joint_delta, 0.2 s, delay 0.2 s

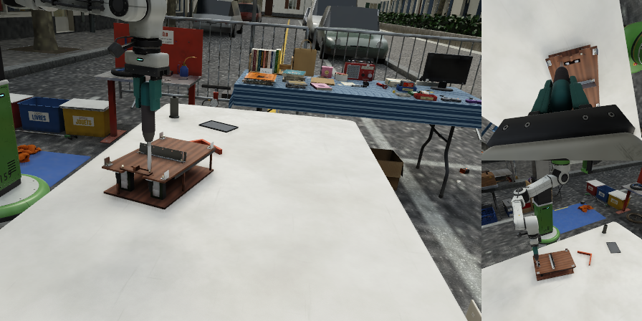R joints 86 79 -89 72 -101 87 94, 722 -411 1028, 0 0 -100, -95 31 0, 32. Torso joints 546. Base. Camera 1051 -1332 1266, -9 93 -36, 99 13 7

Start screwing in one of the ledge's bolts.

R500500500499500499500468
